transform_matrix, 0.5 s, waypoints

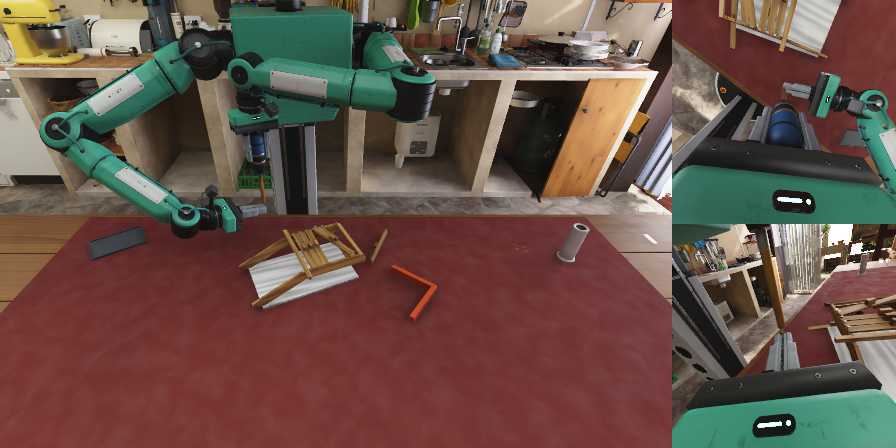R 313 -155 115, -29 94 -16, 96 29 0, 2. L 312 -144 286, 0 -1 -100, 29 -96 1, 36. Base. Camera 1194 -165 700, -77 21 -60, 25 97 1
right matrix: -0.043 0.956 -0.290 0.313 0.150 0.293 0.944 -0.155 0.988 -0.003 -0.156 0.115; gripper: 0.002
left matrix: 0.956 0.292 0.004 0.312 0.292 -0.956 -0.008 -0.144 0.001 0.008 -1.000 0.286; gripper: 0.036
base: 0.000 0.000 0.000

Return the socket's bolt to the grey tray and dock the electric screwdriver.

right matrix: -0.044 0.956 -0.290 0.313 0.152 0.293 0.944 -0.155 0.987 -0.002 -0.158 0.115; gripper: 0.000
left matrix: 0.957 0.291 0.003 0.306 0.291 -0.957 -0.006 -0.133 0.001 0.007 -1.000 0.306; gripper: 0.000
